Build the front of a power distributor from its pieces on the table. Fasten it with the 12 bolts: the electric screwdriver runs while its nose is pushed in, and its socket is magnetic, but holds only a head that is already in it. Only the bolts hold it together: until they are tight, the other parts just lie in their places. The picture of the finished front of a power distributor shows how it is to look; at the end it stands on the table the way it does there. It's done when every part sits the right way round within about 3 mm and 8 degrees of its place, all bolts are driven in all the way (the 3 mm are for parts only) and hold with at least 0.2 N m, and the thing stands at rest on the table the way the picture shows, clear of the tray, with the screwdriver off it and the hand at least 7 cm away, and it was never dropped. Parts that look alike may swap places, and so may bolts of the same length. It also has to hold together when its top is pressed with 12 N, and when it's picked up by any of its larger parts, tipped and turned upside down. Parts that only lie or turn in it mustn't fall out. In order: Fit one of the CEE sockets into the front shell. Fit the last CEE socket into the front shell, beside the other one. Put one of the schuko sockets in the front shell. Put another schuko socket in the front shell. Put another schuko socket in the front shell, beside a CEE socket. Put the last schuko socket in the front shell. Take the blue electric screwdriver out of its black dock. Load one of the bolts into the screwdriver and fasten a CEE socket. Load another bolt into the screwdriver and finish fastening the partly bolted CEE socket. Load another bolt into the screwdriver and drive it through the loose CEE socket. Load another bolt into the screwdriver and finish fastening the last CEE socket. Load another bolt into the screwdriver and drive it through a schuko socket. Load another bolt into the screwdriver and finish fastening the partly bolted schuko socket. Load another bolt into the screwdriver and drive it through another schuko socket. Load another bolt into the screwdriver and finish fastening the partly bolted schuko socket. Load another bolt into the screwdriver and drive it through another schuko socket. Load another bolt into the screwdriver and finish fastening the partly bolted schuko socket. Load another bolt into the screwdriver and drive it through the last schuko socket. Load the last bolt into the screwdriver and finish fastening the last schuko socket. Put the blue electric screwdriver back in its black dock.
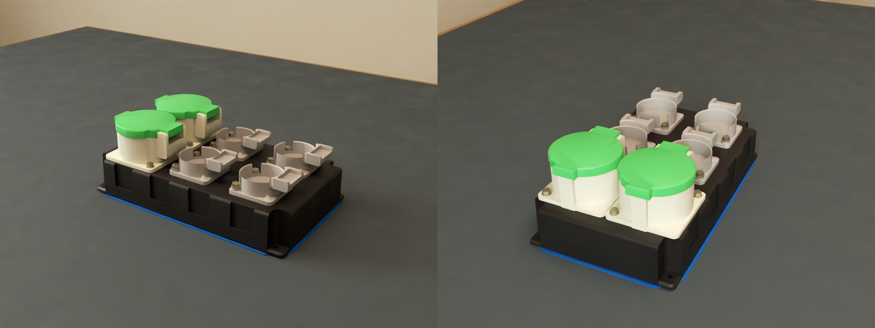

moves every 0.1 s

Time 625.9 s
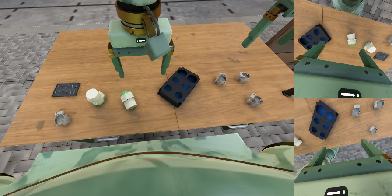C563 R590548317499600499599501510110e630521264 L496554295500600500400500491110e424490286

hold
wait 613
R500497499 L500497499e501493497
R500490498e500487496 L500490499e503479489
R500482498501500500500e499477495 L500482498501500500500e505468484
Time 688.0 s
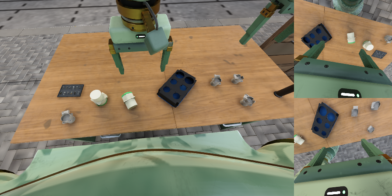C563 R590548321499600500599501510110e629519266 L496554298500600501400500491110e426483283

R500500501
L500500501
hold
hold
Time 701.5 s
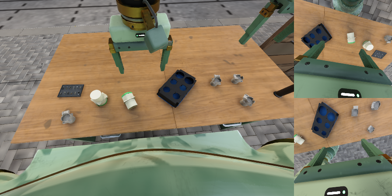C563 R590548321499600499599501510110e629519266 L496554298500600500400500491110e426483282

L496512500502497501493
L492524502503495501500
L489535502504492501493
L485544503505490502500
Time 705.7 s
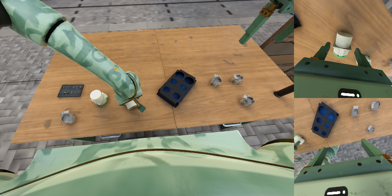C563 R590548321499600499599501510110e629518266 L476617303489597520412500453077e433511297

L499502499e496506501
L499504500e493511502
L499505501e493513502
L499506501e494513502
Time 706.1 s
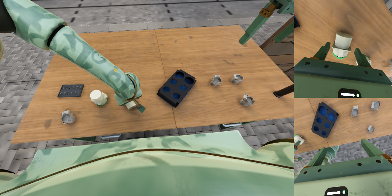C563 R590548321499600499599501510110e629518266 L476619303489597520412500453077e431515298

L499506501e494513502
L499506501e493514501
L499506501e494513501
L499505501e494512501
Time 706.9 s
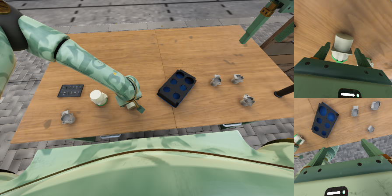C563 R590547321499600499599501510110e629518266 L475624304489597520412500453077e425525299

L500505501e495513499
L500504501e495512499
L499505500e495513499
L499504501
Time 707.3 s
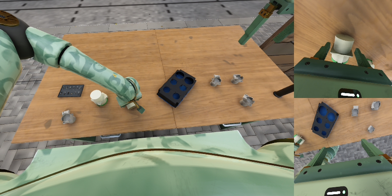C563 R590548321499600499599501510110e629518266 L475626305489597520412500453077e423531298

L500504500e498508500
L500505500
L499505500
L499505501
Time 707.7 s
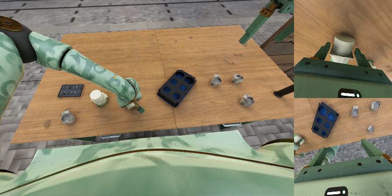C563 R590548321499600499599501510110e629518266 L475628305489597520412500453077e422533298

L499505500e498509499
L500505500e496512498
L499505501e495513497
L499505501
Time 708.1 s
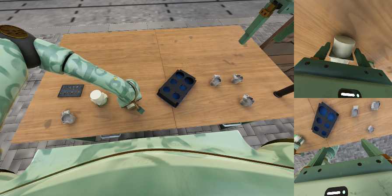C563 R590548321499600499599501510110e629518266 L475631305489597520412500452077e421538298

L498505500
L499505500500500501500
L499504501
L499503500500500500500
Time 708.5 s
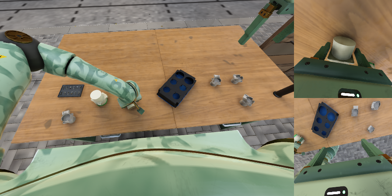C563 R590548321499600499599501510110e629518266 L474633306488597520412499452077e421540297

hold
hold
L501500500500500500460
L501500500500500500460
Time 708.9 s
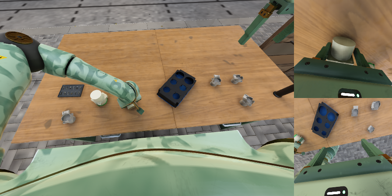C563 R590548321499600499599501510110e629518266 L474634306489597520412500452060e421540297

L499500499500500500490
L499500499500500500490
L500500500500500500490
hold
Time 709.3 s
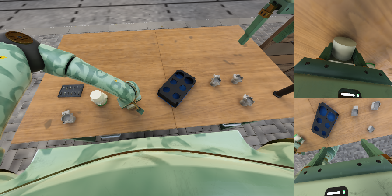C563 R590548321499600499599501510110e629518266 L474634306489597520412499453060e421540297

hold
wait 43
R498500499500500501500 L500498499
R493500499500499502500 L500492500
R485501499500498505500 L500482500501501500500
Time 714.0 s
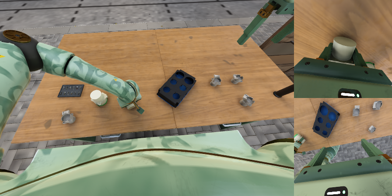C563 R589548321497600499599503510110e629518266 L474633306489597520412500453060e420539297

R471503499500497510500 L500469500501505500500
R460504499500496515496 L501461502501511500500
R453504500500495518500 L504457506501520500500
R450503500500495519500 L506457509502527500500
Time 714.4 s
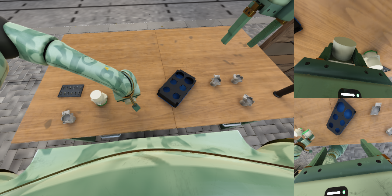C563 R571550321476597498596524517106e628520269 L476616307494597523404501473060e417528297

R449504500500495519500 L507459511503532500500
R449504499501495520497 L507462511505534501500
R449503498502494520500 L506463511506535502500
R450501498502495520500 L506462510507534502500
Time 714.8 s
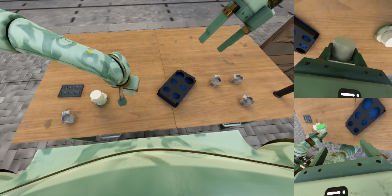C563 R550552321451587496584548524103e626523273 L479600312506595530402499522060e410519293

R451501499502495520500 L505463510508534502500
R451502499502495520496 L506464509509534502500
R451503498502496520500 L507463509509534503500
R451502498502496521496 L507461509510534503500
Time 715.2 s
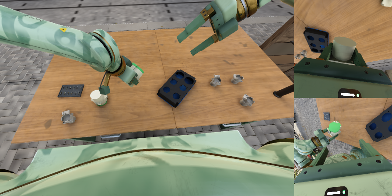C563 R529553321429570494566569530095e623529278 L482584315519591536425490565060e403513289

R451502497503496521500 L508461509511534503500
R452502497503496520500 L507462509511532503500
R455502499503497518500 L506463509511531503500
R462502500502498516500e487518513 L505468508511527503500
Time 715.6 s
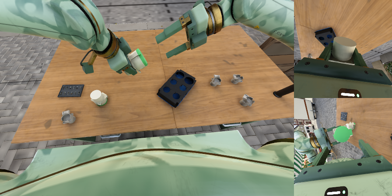C563 R510554320414549492544582536095e618537285 L485569318532587538463475589060e397510284

R473502500502499512500 L504477505509519502500
R483501499501499508500 L503485502506512501500
L502493500
R498500499
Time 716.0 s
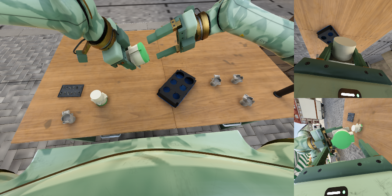C563 R504555320409541491535586537095e615541287 L486564319536585539477468592060e395509282

L500499500500500500500
hold
hold
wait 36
R498500500
